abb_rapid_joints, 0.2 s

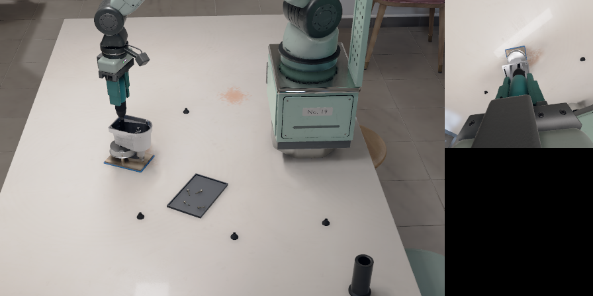R joints -24 42 -19 98 19 43 20, 499 63 193, 0 0 -100, -41 -91 0, 35. Camera 282 1589 1091, -3 -82 -57, -100 4 -1
MoveAbsJ [-24.1,41.8,-19.1,98.4,18.8,42.9,19.7], vmax, fine, tool0;
g_MoveTo 34.6;

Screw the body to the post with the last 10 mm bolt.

MoveAbsJ [-24.1,42.3,-19.0,98.5,18.9,42.1,19.7], vmax, fine, tool0;
g_MoveTo 0.0;
